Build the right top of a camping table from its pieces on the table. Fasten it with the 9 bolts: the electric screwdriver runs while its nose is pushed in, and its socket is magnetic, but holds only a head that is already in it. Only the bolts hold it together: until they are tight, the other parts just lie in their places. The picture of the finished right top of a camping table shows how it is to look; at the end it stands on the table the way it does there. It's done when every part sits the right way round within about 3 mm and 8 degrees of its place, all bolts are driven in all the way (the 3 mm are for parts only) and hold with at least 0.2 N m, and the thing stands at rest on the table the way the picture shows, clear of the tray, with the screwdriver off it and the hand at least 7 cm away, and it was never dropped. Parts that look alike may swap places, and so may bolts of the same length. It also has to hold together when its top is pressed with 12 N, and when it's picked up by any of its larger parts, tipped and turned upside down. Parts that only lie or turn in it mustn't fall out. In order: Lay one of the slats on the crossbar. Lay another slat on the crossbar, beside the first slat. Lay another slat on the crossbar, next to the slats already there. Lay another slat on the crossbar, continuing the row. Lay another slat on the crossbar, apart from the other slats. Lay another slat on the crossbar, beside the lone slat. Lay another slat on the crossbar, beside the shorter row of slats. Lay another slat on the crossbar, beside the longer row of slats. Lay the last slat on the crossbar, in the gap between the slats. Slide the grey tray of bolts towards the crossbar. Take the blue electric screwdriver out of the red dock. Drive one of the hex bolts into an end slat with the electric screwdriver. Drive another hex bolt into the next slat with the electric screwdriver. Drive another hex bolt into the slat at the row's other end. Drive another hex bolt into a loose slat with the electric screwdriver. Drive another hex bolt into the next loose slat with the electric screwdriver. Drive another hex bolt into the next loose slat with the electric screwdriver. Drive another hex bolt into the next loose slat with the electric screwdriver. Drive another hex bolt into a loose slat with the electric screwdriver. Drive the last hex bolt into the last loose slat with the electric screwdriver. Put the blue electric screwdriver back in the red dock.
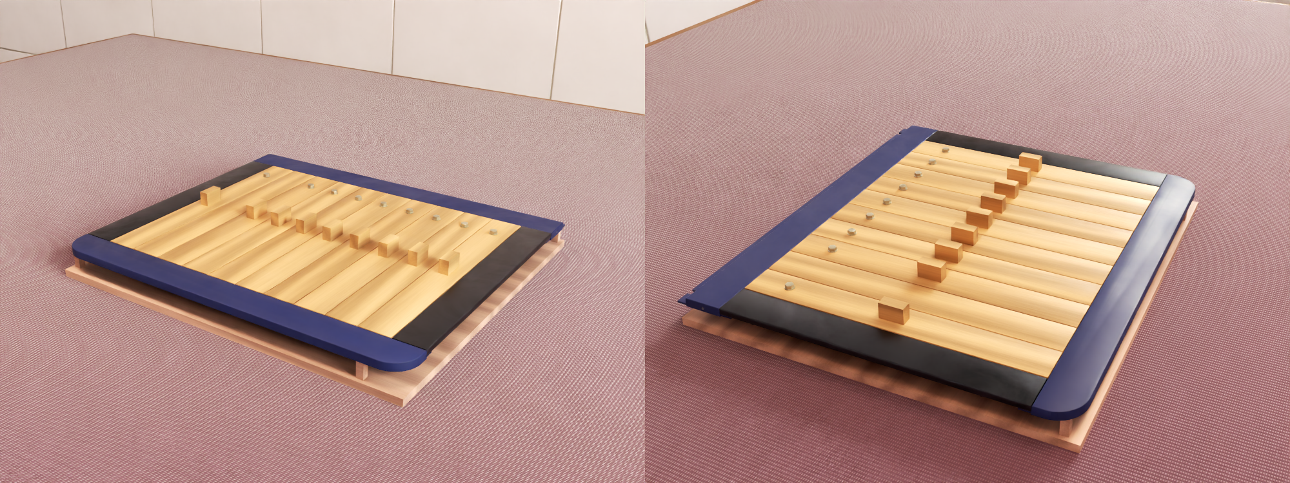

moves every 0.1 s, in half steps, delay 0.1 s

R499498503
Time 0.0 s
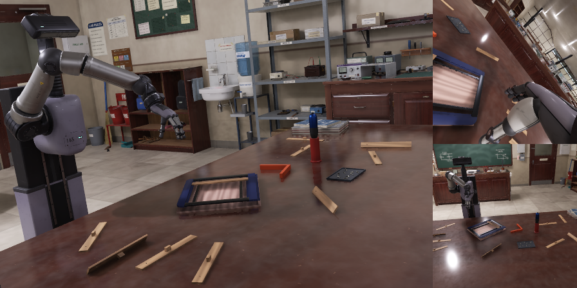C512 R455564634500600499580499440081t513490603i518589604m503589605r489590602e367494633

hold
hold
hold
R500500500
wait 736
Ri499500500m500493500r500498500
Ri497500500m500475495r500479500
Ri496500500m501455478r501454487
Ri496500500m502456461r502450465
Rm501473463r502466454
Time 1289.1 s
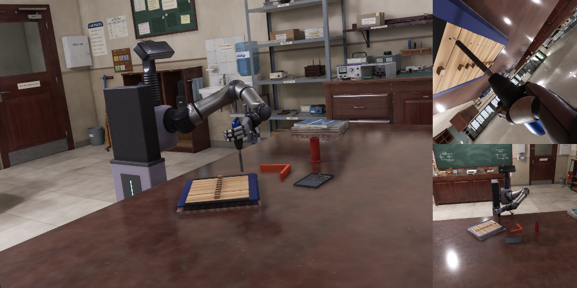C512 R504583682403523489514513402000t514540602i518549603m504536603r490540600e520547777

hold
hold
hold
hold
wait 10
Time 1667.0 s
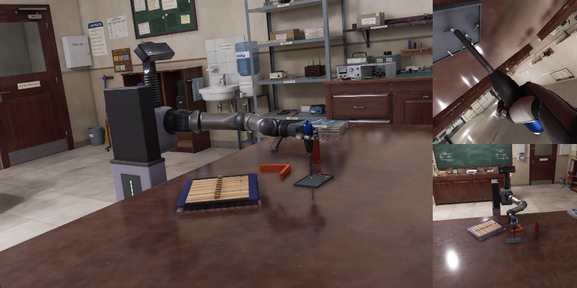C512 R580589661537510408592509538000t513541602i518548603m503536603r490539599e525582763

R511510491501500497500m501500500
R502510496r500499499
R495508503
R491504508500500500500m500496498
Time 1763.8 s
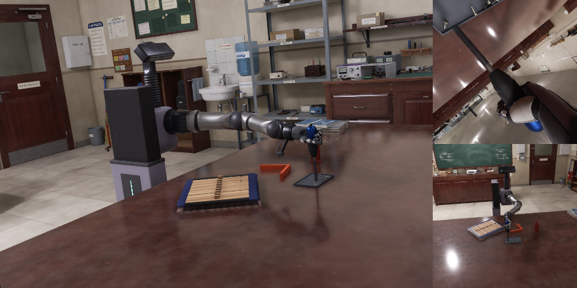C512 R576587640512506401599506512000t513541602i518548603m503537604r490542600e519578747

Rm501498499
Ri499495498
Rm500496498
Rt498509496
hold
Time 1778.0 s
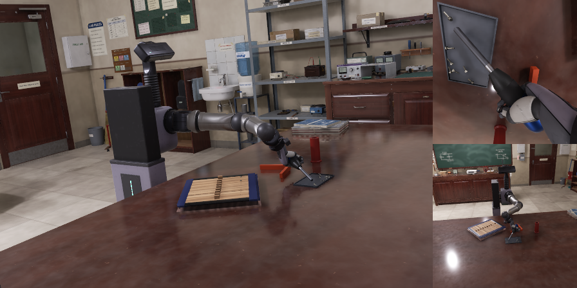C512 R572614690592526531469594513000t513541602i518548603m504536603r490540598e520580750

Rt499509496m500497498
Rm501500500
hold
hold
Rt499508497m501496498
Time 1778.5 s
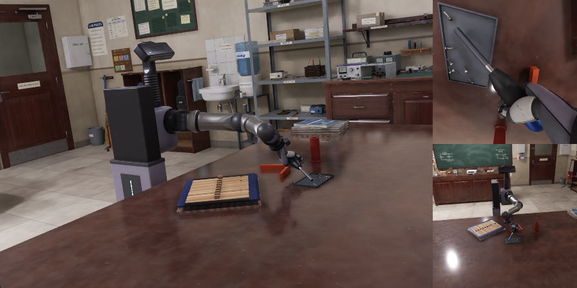C512 R572614690592526531469594513000t513541602i518548603m504537603r490540598e520580750

Rm500495497
Rm500494496
Rt497510496m499492495r501500501
R498498501498500501500
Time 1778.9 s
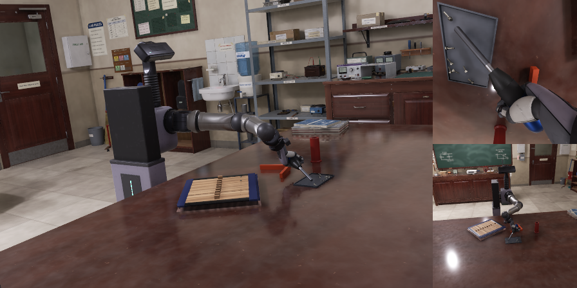C512 R572614690592526531469594513000t515540602i518548603m505536603r490540598e520580750

R500504496m500498499
R501510490496500500500m500500501
R501514486
R502516487m500499499
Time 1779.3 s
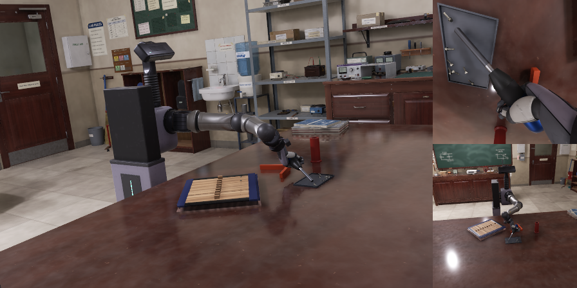C512 R572615689592526530469594512000t514540602i518548603m504534602r491540599e520580749

R501516490t498509496m500499499
R500512493
R499506498498502501500
R498502501t498509496m500499500
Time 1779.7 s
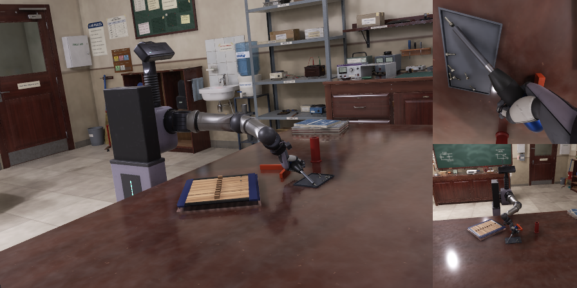C512 R572618687592526530469595511000t514541602i518548603m504535602r491540599e519580747

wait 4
Rr500499499
hold
hold
Rm500500501r499500500
hold
hold
hold
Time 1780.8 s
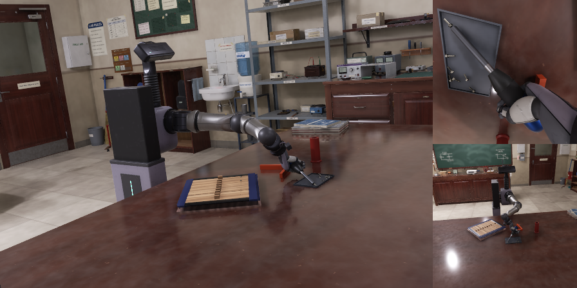C512 R572619687592527529469595510000t513541602i518548603m504535603r490540598e519581747

Rm500499499r501499499
hold
hold
Rm500499500r500501500
hold
hold
Rr500501500
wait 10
Rm500500501
hold
Rm500499500
hold
hold
hold
hold
Ri499493498
hold
hold
Ri500493497
hold
hold
hold
hold
R498494501t499509497
R498492501503498501500
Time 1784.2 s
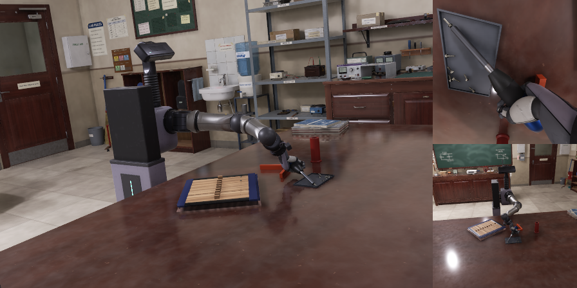C512 R572619687592526529469595511000t513541602i518548603m504536603r491542598e519581747

R498490501
R497490502503498501500t499509496
R497490502503498501500
R496488500504498502500
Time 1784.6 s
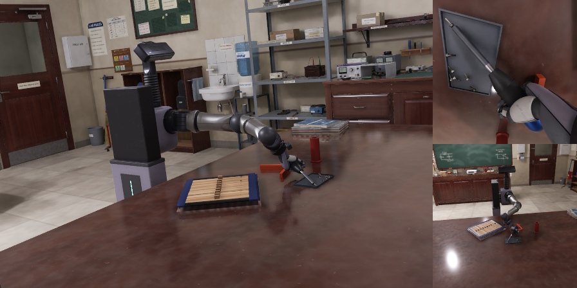C512 R572618687592526531469594512000t513541602i518548603m504536603r491542598e519580746

R497490499504498502500r499506503
R497492499
R498496501503500501500
hold
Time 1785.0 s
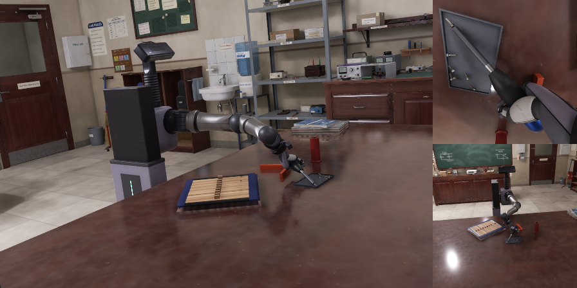C512 R572617687591526532468594513000t513541602i518548603m504536603r490547601e518580744

Rm500498499
hold
hold
Rm500499500
Rt500508497
hold
hold
Rm500499500
hold
hold
hold
hold
hold
hold
hold
hold
hold
hold
hold
hold
hold
hold
Rm500499499
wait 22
R499498503
R501500502497502499500
R503500501
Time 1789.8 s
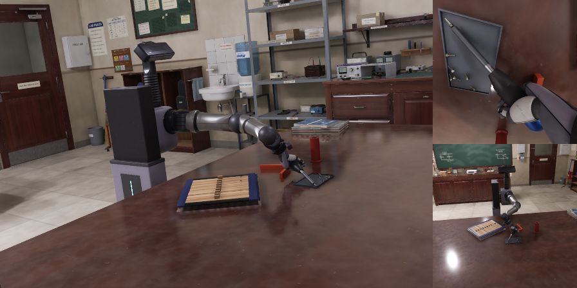C512 R572617687591526532468594514000t513541602i518548603m503536603r490548601e518580744

R503500501497502499500
R502498499
hold
R501498497
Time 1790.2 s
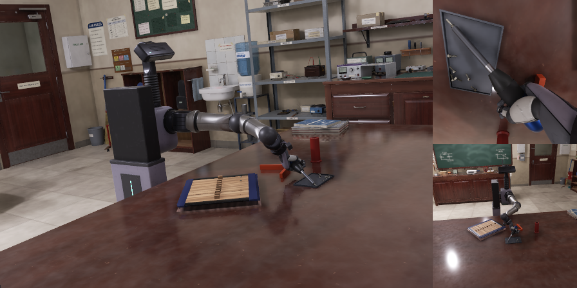C512 R573617686592526531469594513000t513541602i518548603m503536603r490548601e518580744

R500498496
R504496495500504500500
R509496495501508502500
R520494498501516502500
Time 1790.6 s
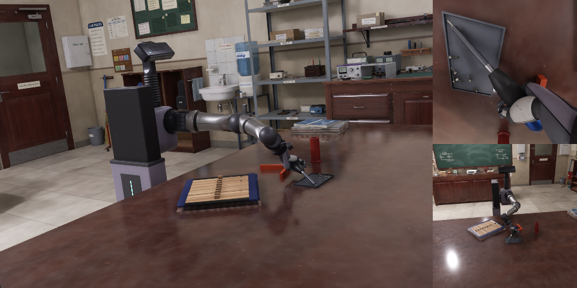C512 R573617685592526530469594513000t513541602i518548603m503536603r490548601e517580743

R528494500501522502500
R527494503503522501500
hold
hold
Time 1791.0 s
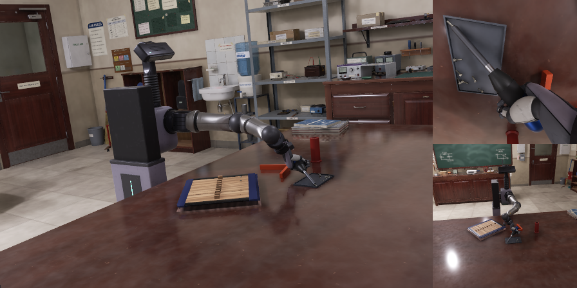C512 R577617685594526521470594517000t513541602i518548603m503536603r490548601e518580745

hold
hold
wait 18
R501496502500502500500
R504496500500506500500
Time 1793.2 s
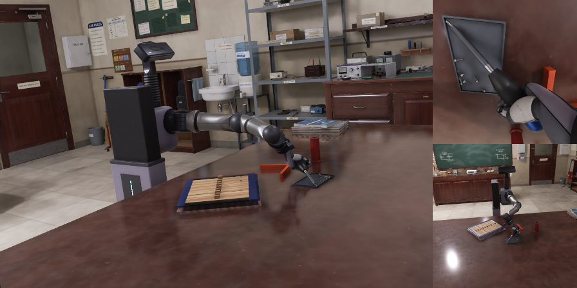C512 R578617685595526519471594519000t513541602i518548603m503536603r490548601e519580746

R509496499500508500500
R512496497501510502500
R513494499501510502500
R511494498501510502500
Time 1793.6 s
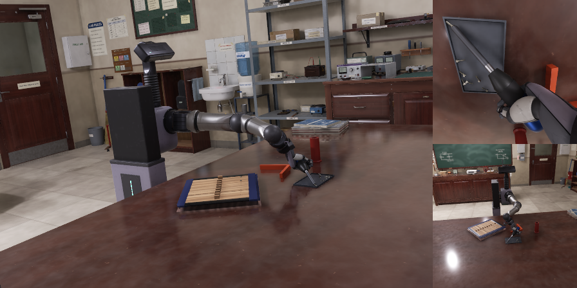C512 R580617684596526515472594520000t513541602i518548603m503536603r490548601e519580746

R506496499
R502496499
R499496498
R498496497
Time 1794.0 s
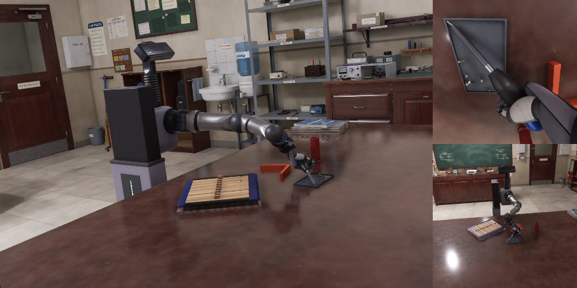C512 R581617683596526511472594521000t513541602i518548603m503536603r490548601e519580746

hold
R498498497
R498498497
R498498501
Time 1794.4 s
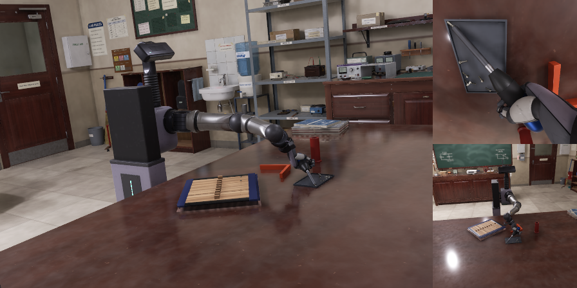C512 R581617683596526511472594522000t513541602i518548603m503536603r490548601e518580745

hold
hold
hold
hold
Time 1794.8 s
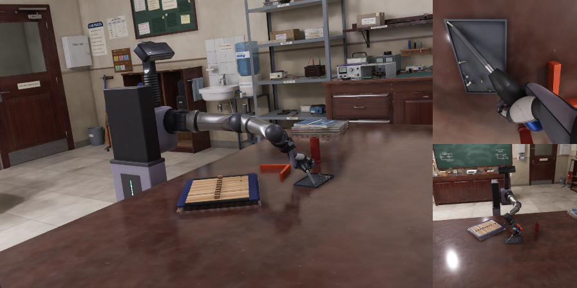C512 R581617683596526511472594522000t513541602i518548603m503536603r490548601e519580746

hold
hold
R498494504
R497490506
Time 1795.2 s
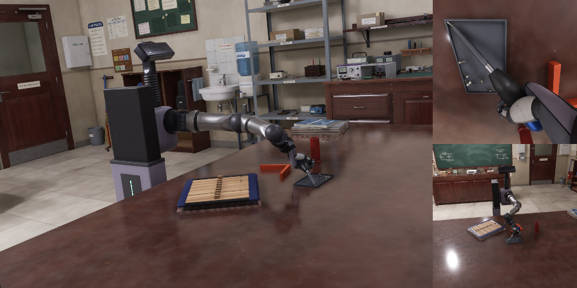C512 R581617683596526511472594522000t513541602i518548603m503536603r490548601e519580746

R497484511
R497478515
R497474523
R498476524
